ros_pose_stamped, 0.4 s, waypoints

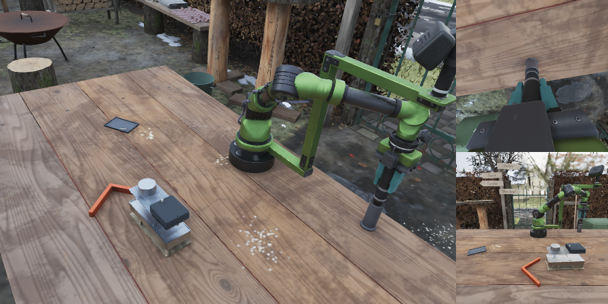R -80 448 163, -1 0 -100, 0 -100 0, 33. Camera 760 763 756, -53 -63 -56, -79 60 7
pose: {position: {x: -0.0803, y: 0.4485, z: 0.1628}, orientation: {x: 1.000, y: -0.001, z: -0.005, w: 0.002}}
gripper: {position: 0.0327}

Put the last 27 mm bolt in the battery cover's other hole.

pose: {position: {x: -0.0583, y: 0.4492, z: 0.1690}, orientation: {x: 0.999, y: -0.002, z: -0.047, w: 0.001}}
gripper: {position: 0.0697}
